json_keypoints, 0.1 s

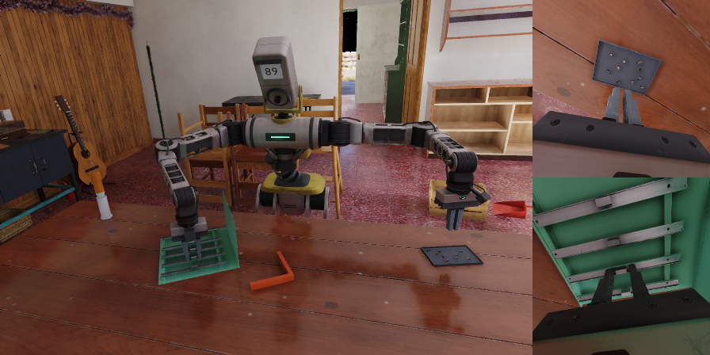R 520 -211 789, 1 0 -100, -51 86 0, 28. L 322 585 857, 0 0 -100, 33 -94 0, 8. Base. Camera 1347 304 1417, -89 -27 -37, -26 96 -6
{"right": {"points": [518.8, -211.3, 909.1, 531.9, -231.9, 789.2, 507.3, -191.0, 789.0]}, "left": {"points": [321.8, 585.3, 977.0, 326.2, 571.7, 857.1, 317.0, 598.0, 857.0]}, "base": [0.0, 0.0, 0.000]}

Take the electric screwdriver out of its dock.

{"right": {"points": [518.6, -212.5, 921.9, 533.9, -236.4, 802.0, 505.0, -188.7, 801.7]}, "left": {"points": [327.4, 592.1, 952.0, 333.8, 578.7, 832.0, 320.6, 604.5, 832.0]}}
